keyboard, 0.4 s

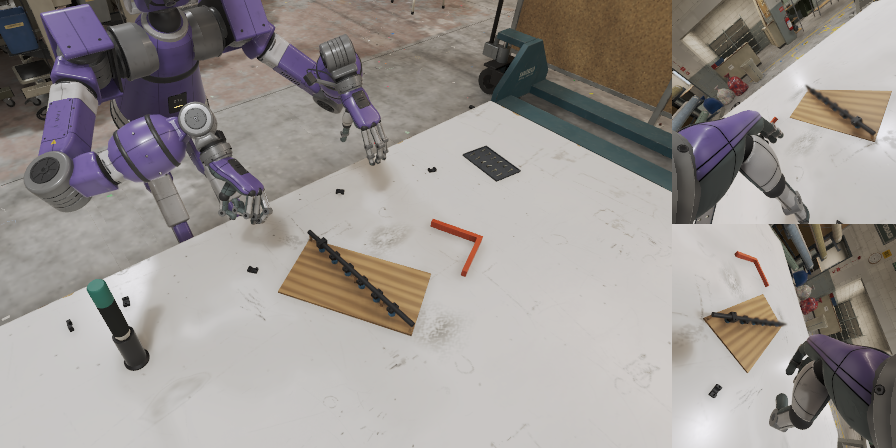R -190 671 699, -13 89 -44, 95 -2 -31, 19, tips 17 23 106, 17 71 107, 6 44 74, -10 40 66. L 58 648 941, 0 100 0, -61 0 80, 96, tips 15 12 123, 21 -106 124, 4 -106 125, -13 -107 122. Base. Camera 1596, 0 69 72, 100 -1 0

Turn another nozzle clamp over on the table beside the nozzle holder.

R> a1 f67 w2 k15 q1 j5 x1
